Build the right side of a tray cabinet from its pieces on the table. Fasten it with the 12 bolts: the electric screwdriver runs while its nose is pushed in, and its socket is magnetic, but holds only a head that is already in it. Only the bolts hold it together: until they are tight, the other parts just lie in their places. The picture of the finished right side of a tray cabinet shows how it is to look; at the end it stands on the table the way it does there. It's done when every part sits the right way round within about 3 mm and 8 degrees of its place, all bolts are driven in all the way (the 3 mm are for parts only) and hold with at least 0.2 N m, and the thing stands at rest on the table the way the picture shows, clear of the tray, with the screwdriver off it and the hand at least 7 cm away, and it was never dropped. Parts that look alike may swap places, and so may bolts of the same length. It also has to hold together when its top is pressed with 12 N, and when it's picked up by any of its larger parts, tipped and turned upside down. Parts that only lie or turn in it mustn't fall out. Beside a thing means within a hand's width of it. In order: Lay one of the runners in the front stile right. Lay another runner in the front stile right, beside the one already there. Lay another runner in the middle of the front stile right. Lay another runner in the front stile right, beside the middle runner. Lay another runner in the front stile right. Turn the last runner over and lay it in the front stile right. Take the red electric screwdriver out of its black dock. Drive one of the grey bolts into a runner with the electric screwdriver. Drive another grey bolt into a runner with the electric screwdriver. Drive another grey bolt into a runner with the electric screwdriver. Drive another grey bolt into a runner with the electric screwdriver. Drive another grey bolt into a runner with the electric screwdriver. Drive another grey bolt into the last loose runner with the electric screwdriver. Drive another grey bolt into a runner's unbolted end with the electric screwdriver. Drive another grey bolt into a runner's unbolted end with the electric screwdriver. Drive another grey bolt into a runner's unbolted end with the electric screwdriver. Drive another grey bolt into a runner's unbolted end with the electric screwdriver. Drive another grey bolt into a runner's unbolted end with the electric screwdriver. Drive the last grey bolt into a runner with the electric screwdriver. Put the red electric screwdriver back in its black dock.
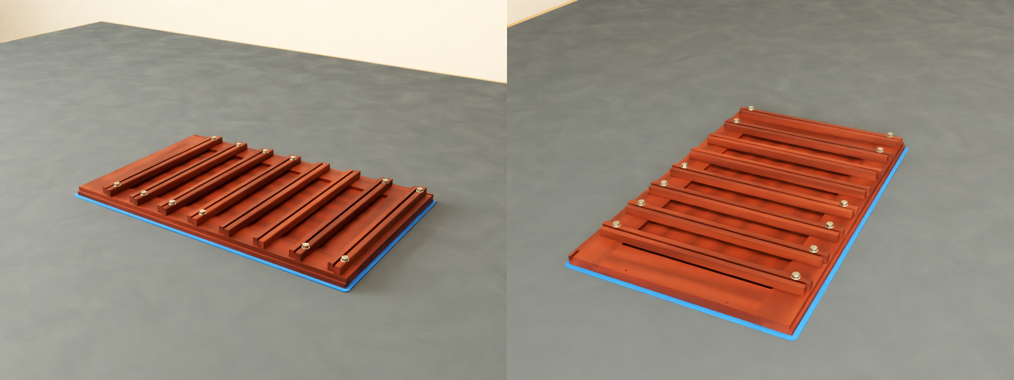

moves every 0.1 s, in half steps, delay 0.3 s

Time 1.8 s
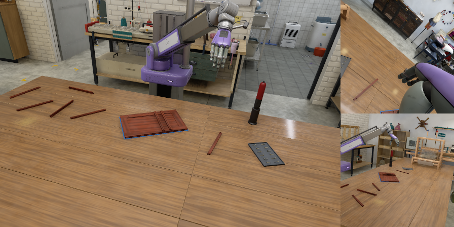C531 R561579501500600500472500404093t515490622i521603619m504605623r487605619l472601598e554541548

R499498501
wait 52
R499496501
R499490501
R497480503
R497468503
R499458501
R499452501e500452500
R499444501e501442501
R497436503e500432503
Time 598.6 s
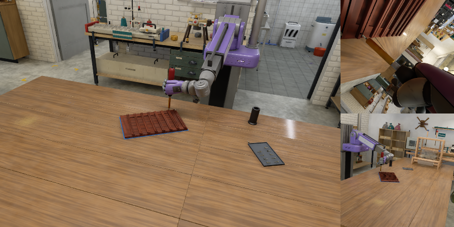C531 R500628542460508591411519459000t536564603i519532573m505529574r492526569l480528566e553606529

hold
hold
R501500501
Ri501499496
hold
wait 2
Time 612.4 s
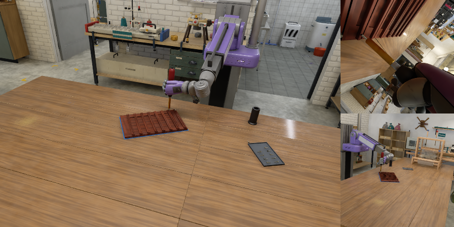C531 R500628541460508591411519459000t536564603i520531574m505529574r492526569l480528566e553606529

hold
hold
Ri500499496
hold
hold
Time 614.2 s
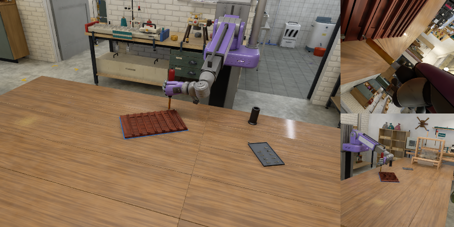C531 R500629542460508591411519459000t536564603i519532573m505529574r492526569l481528566e553607529

R500498500
R500500500
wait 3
R500500503
hold
hold
Ri501498497
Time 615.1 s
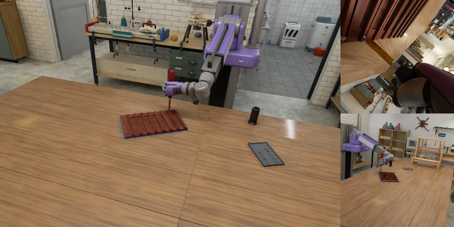C531 R500630542460508591411519459000t536564603i519532573m505529574r492526569l481528566e553608529

hold
hold
R500500500l501501486
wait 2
R500498503
Ri501499496l502501486
hold
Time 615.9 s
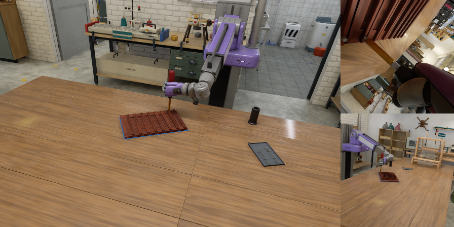C531 R500630542460508591411519459000t536564603i519531574m505529574r492526569l480528566e553608529

R499500501
hold
hold
Ri501500497
hold
hold
hold
hold
R501500501
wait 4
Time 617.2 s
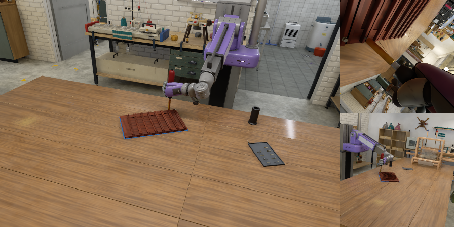C531 R500631542460508591411519459000t536564603i519532574m505529574r492526569l480528566e553609529

R499500501
hold
hold
Ri500499496
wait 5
Ri501499497
R500500500
R501502501
R500504503
hold
hold
R499502501
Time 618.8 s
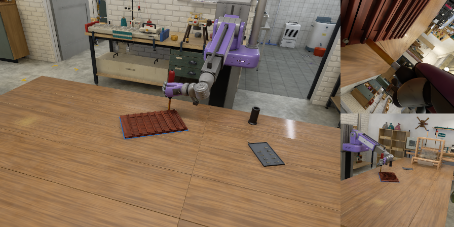C531 R500631542460509591411519459000t536564603i519532573m505529574r492526569l480528566e553609529

R499504501
Ri502498497
hold
hold
R500504500503500500500i501499496
hold
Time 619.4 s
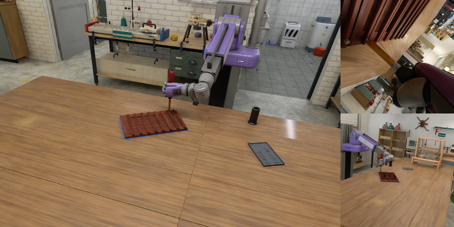C531 R500632542460510591411519459000t536564603i519531574m505529574r492526569l480528566e553609529

hold
R499504501
Rr500501499
hold
hold
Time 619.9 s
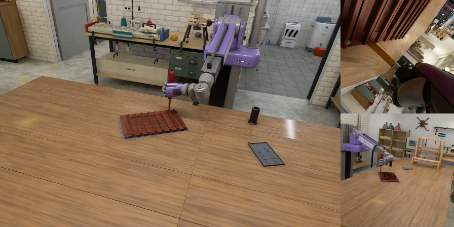C531 R500632542460510591411519459000t536564603i519531574m505529574r492526569l480528566e553609529

R499504501r500500499
hold
Ri500500496
hold
hold
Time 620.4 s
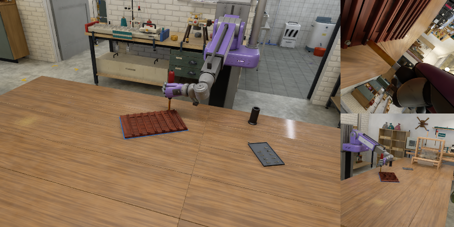C531 R500632542460510591411519459000t536564603i519531574m505529574r492526569l480528566e553609529

hold
hold
hold
R501504501
Ri501499497
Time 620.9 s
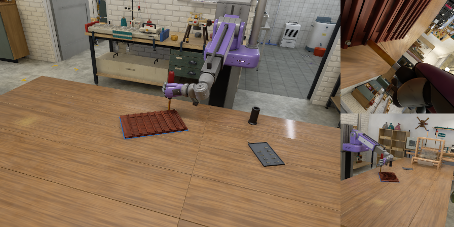C531 R500632542460510591411519459000t536564603i519532573m505529574r492526569l480528566e553609529

R499504501r500499499
R499504501
hold
hold
R499504501
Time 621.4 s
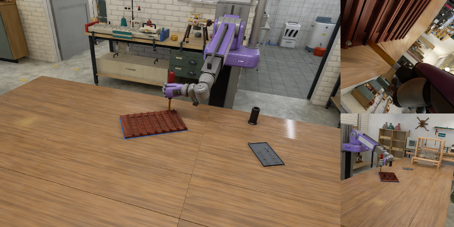C531 R500633542460510591411519459000t536564603i519532573m505529574r492526569l480528566e553610529

R499506501r500500498
hold
hold
Ri502499497
hold
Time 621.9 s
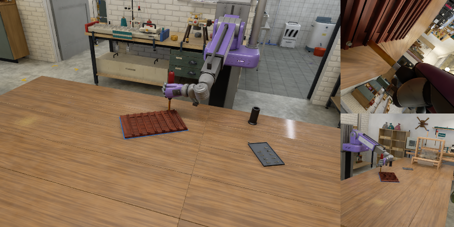C531 R500633542460510591411519459000t536564603i519532573m505529574r492526568l480528566e553610529

hold
R500504500
hold
R499506501i501499496r500501499
hold
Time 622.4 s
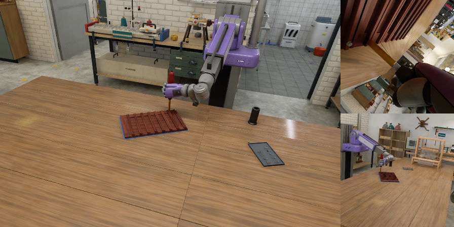C531 R500633542460510591411519459000t536564603i520531574m505529574r492526568l480528566e553610529

hold
hold
Ri500499496
hold
R500504500
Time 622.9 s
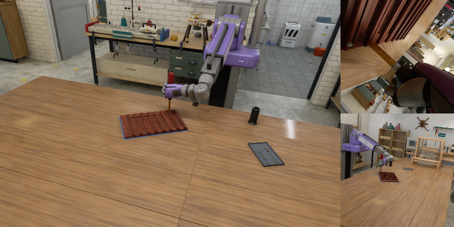C531 R500633542460510591411519459000t536564603i519531574m505529574r492526568l480528566e552610529

Rr500500499
R500506500
hold
R500504503r500499498
Rl502501485
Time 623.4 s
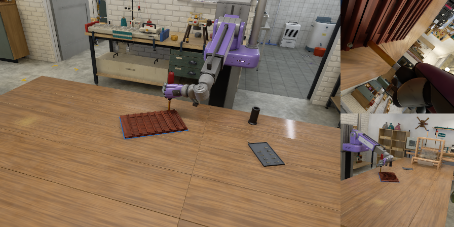C531 R500634542460510591411519459000t536564603i519531573m505529574r492527569l480528567e553610529

R499504501
hold
hold
hold
Ri501499497
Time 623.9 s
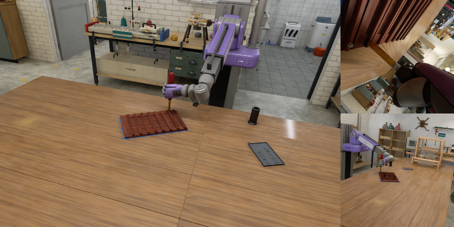C531 R500634542460510591411519459000t536564603i519531573m505529574r492526569l479528566e553610529

Rr501500498
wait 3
R500498500
R497496500503500500500
R493496501501500496500r500500497
R489500503500500489500
R487502504499500484500
R486506505497500483500r499499498l502501484
R484506507495500483500
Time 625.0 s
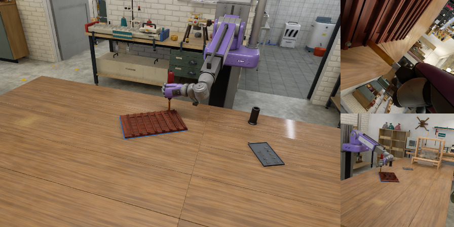C531 R499633542461512591411522459000t536564603i519531574m505529574r492526568l480528566e551608529

R483506505495500483500
R483506505496500482500
R484508504496498482500
R483510505496500482500r500500498l503501484
R484510504496500482500
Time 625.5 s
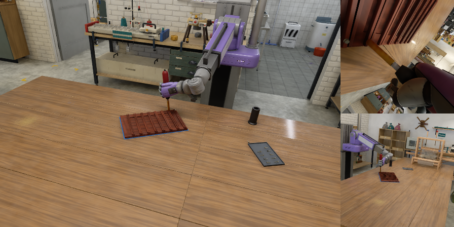C531 R495635543463521591416534458000t536564603i519531574m505529574r491526568l480528566e546603531

R484510504496500482500
R486510505495500483500i502499496l503501485
R489510505496500484500
R493506504499500487500r500501498
R496500501l502502484
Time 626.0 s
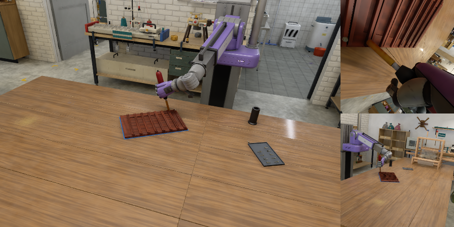C531 R492637544467529590421544457000t536564603i519531574m505529574r491526568l480527566e541600532

R499492499i501499496
R497488497l502501485
R496486496
R496488499
Rl502502484
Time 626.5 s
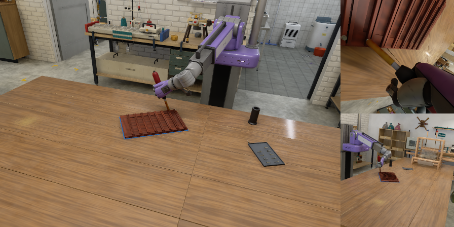C531 R490637544469533589425549456000t536564603i520531574m505529574r492526568l480528566e537598533

Ri500499496
Rl503501485
hold
hold
hold
Ri501500496r500500498
Rl502501486
hold
Rr500499498
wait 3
Ri501499496
hold
Rr500500498
hold
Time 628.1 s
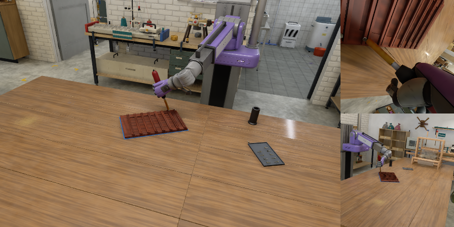C531 R490636544469532589424549456000t536564603i519531574m505529574r492526568l480528566e536597532

hold
hold
hold
Ri501498497
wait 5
Ri500499496r500501498l502501487
hold
hold
hold
hold
R503498497
R509494486499496501500i501500496
R519490468499494504500r499500498
R534484443500490506500
R545480423498488507500
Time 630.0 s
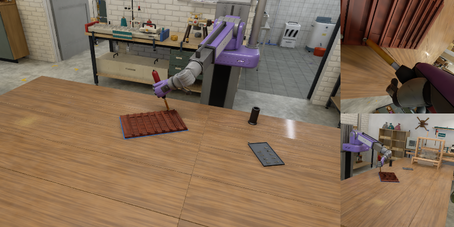C531 R490636542468532589425549456000t536564603i519531573m505529574r492526568l480528566e537597532

R554478412500486508500i501499497r500499498
R558478413500486508500
R561480416500486508500
R562480420497486508500
R569480425497486508500
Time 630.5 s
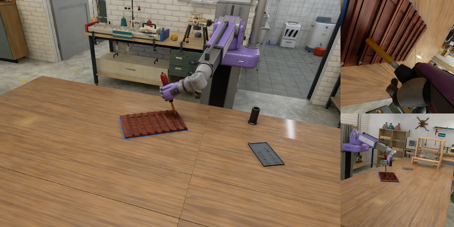C531 R500632526458529586426544449000t536564603i519532573m505529574r491526568l480528566e547596522

R576480426498486507500
R581482428500486508500
R580484431500486508500
R583488434497488508500
R587490435497488508500
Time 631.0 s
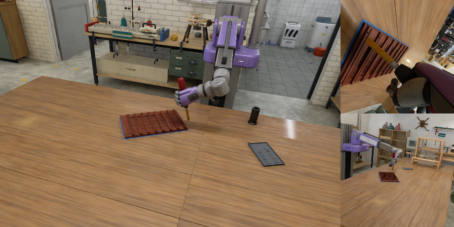C531 R517628505446526580430539440000t536564603i519532573m505529574r491526568l480528566e565595507

R592492439498488507500
R596492444498486507500
R596494449498486507500
R594494454497486508500
R598496455497488508500i501498497
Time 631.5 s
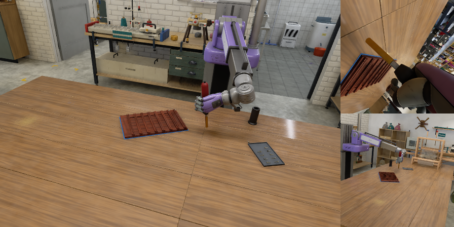C531 R541625487434521572435533431000t536564603i519532573m505529574r491526568l480528566e591596494

R603496457497488508500
R607496458498488507500
R605498465497488506500r501500498
R604500472497488506500
R601502478496488507500
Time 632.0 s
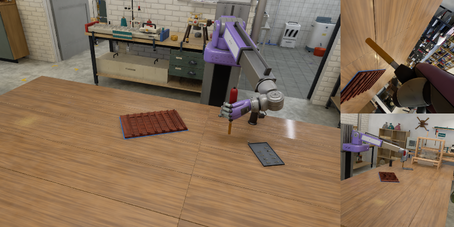C531 R563625475426516565440527425000t536564603i519531574m505529574r491526568l480528566e610599489

R602506479497490508500i501499496
R602510479496490507500
R594514485497490506500
R579516490499490504500r499500498
R557520495
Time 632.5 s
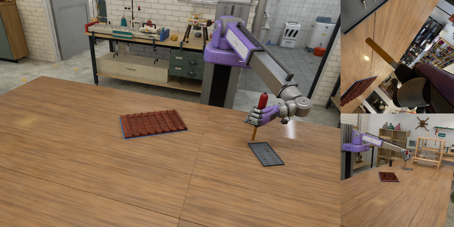C531 R592626467418511556447521418000t536564603i519531574m505529574r492526568l480528566e640604485

R533524496499498501500
R511522497i501500496
R503514500
R497506503
R497500503499500496500
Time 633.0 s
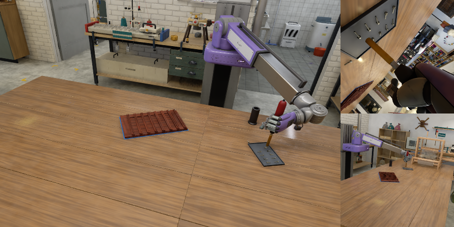C531 R605632465415509552450519415000t536564603i519531573m505529574r492526568l480528566e652611485

hold
hold
Ri501499497r500500499
hold
hold
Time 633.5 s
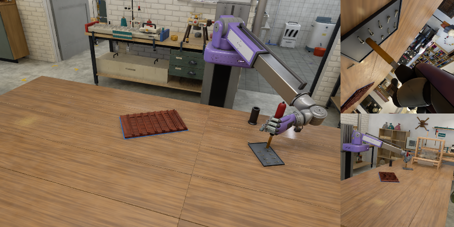C531 R605633465415510552451519415000t536564603i519531574m505529574r492526568l480528566e651612485

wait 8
Rr500500498
Rl502501487
hold
hold
hold
hold
Ri501498496
hold
hold
hold
hold
hold
hold
hold
Ri501499497
hold
hold
R494496508500498500500
R490496515500496500500
R491502517r499499498
R496508510i501500496
R500508503
hold
R497500497499494499500
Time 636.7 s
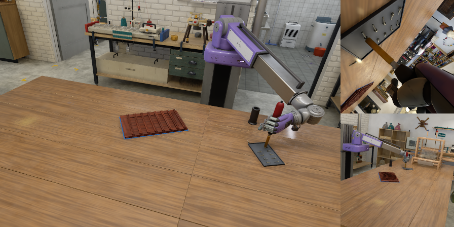C531 R603634467414509550452519414000t536564603i519531574m505529574r491526568l480528566e650612488

R497498494499488499500
R496498493499482499500
R497498491500478500500r500500498
R497498491500476500500
R497498491500476500500r501500498
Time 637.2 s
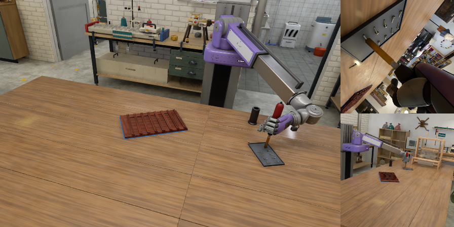C531 R603634466412510546457519412000t536564603i519532573m505529574r491526568l480528566e650613489

R496498493499478499500
R494498491499478499500i500499497
R494498491500478500500
R497498491500478500500
R497498491500478500500t498502499
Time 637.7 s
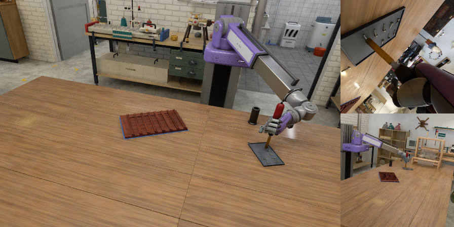C531 R602634462404510526476519405000t536564603i519532573m505529574r492526568l480528566e648612497

R499500490500476500500
R499500490500476500500
R500500489497476500500i501499497r500501499
R500500489497478500500
R502500490500478500500t498503498
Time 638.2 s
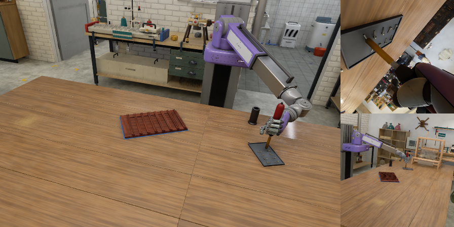C531 R602634458401510507495520402000t535564603i519532573m505529574r492526568l480528566e644612504

R503498492500478500500
R503498492500478500500t498502499
R503498492499478501500t499501500
R502500493499476501500r499500498
R502500493499476499500
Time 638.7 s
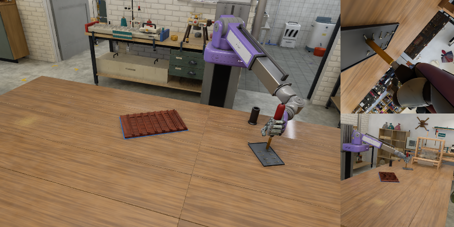C531 R603634455401510489513519403000t535565602i519532574m505529574r492527569l480528566e640612509

R500502492499478499500i502498497r499499498
R502500490500478500500l502501487
R503500492500478500500
R503498492499476501500i501499496r500500498
R503498492499476501500l502501487
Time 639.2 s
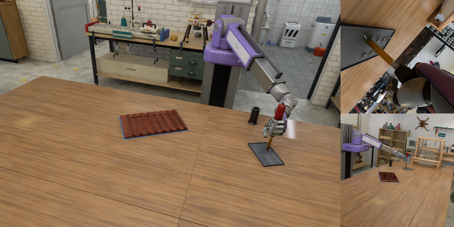C531 R604635452405510472530519406000t536564603i519531574m505529574r491526568l480528566e636612514

R504498493499478501500r501500498
R504498493500480500500
R503498497
R500498500499494499500
R500494500
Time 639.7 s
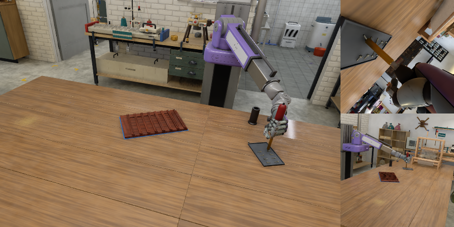C531 R605635449412510454547519414000t536564603i519531574m505529574r492526568l480528566e630611518

R503488500
R508486500499500501500i501500496
R514486500
R511490500500500500500
Ri500499496
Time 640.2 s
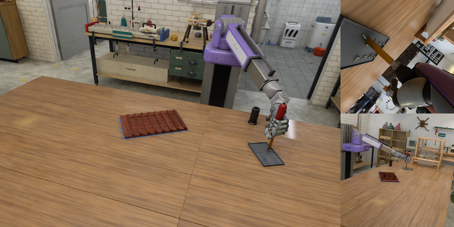C531 R607633448414510451550519416000t536564603i519531574m505529574r492526568l480528566e629611519

hold
hold
R500498503501500499500
Rr499500499
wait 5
Ri501499497l502502487
Rr500500498
hold
hold
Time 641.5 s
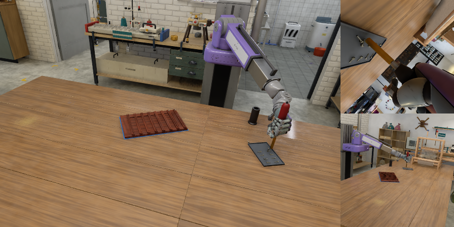C531 R609633448414509451550519416000t536564603i519532573m505529574r491526568l480528566e631610518

hold
hold
hold
hold
Rl502501486
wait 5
Rr501499498
hold
Rl501501486
hold
hold
Rr499500498
hold
hold
R496496504501506499500
R490496510501516499500l502501485
R487496515501528499500
R484498518500534500500
R486502517500532500500
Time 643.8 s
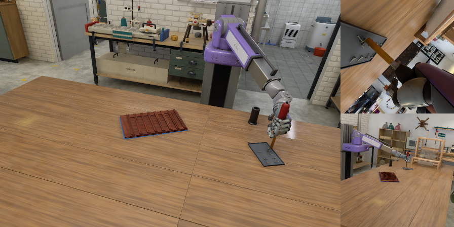C531 R608633449411509454546520414000t536564603i519532573m505529574r492526568l480528567e632610518

R491506511500520500500i502499497
R494508506500510497500
R497506503
R497502500501500499500
R500502500500494500500
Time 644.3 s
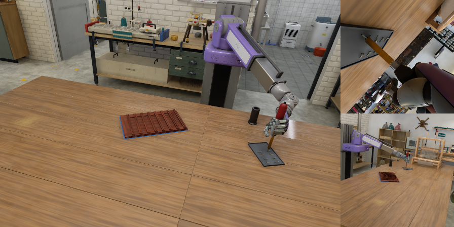C531 R605634452404509473528519406000t536564603i520531574m505529574r492526568l480528566e637611514

R500502497500488500500i501499496
R504500496500484500500
R506500492500480500500
R506498492500478500500i500499496
R506498497500478500500
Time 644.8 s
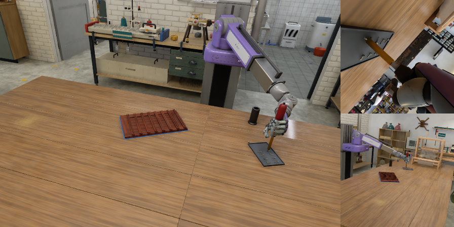C531 R605634452406510468534519408000t536564603i520531574m505529574r491526568l480528566e635612515

R504498507500484500500
R504498518500490500500
R502498528r501501499
R502498531
R501498527
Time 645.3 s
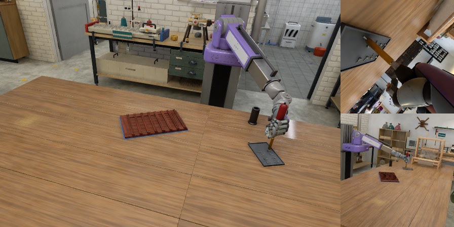C531 R607635451411510455546520414000t536564603i519531574m505529574r491526568l480528566e631611519

R501500521500498500500
R501500518500496500500
R501500516500494500500
Rr499500498
R499496504
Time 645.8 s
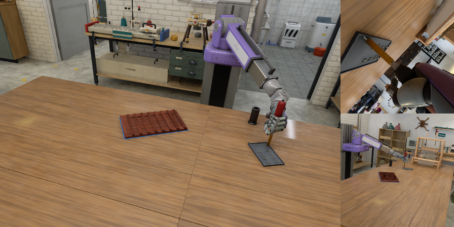C531 R608634457413510452549519415000t536564603i519531574m505529574r492527569l480528566e631611526

R500492500r499499498
R503486500
R509484497
R509486497
Rr500500498
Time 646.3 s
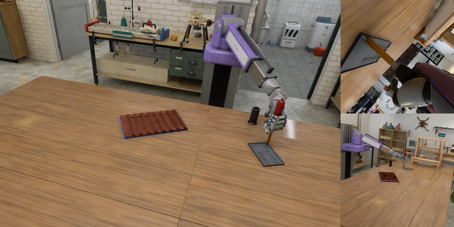C531 R608634458413509451550520416000t536564603i519531573m505529574r491526568l480528566e630611528

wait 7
Rr501500498
Ri501498497
hold
hold
Ri501499496
hold
Rr499500498
hold
hold
hold
hold
hold
Ri501500496
hold
Rr500500499
hold
hold
hold
hold
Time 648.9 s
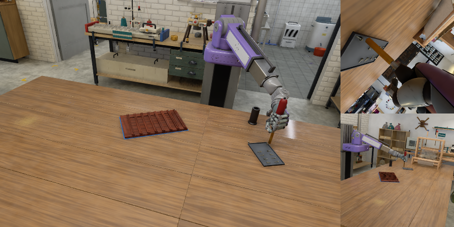C531 R610632457413509451550520416000t536564603i519532573m505529574r492526568l480528566e631609527

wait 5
R499494501i501499497
R501488501501500499500r500499498l502501485
R508482500506500497500
R520480500513500496500
R532484502520500495500
R541488505524500493500
R544488508527500493500
R546486511527502493500
